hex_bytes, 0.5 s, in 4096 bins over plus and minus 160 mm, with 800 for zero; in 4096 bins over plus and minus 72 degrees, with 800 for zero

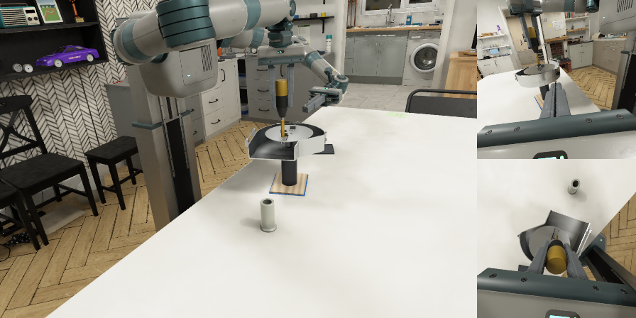R 111 261 949, 1 100 1, -99 1 10, 36. L 238 362 1214, -68 16 -72, -73 0 69, 2. Base. Camera 563, -3 42 91, 100 8 0

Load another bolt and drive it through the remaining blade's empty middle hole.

800800800800800800CBA800800800800800800FF9800800800
